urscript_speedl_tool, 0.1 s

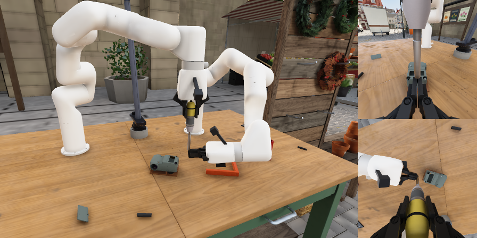R 50 211 692, 0 100 1, -99 1 -15, 31. L 72 385 692, -98 14 14, 14 0 99, 2. Camera 480, 1 33 94, 100 -3 0

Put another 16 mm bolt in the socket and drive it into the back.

speedl(in_tool([0.000, 0.000, 0.000, 0.00, 0.00, 0.00]), a=5) # right
rq_move(253) # right
speedl(in_tool([-0.004, 0.001, 0.002, 0.00, 0.00, 0.00]), a=5) # left
rq_move(255) # left
